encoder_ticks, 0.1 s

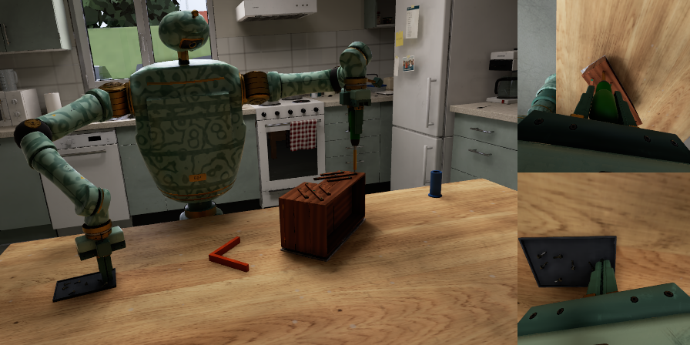R joints 86 43 -112 87 -117 70 -172, 494 -271 15, 0 0 -100, -36 93 0, 2. L joints 123 90 -99 109 -133 132 -119, 367 488 311, 0 0 -100, 100 0 0, 35. Torso joints 317. Base. Camera 1479 -29 538, -94 18 -28, 20 98 -7
3026,2537,771,3037,713,2842,87,2,3447,3075,917,3290,531,3555,695,35,317,0,0,2048

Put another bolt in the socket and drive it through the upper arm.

3025,2536,771,3036,713,2841,87,0,3447,3074,917,3290,529,3559,693,25,317,0,0,2048
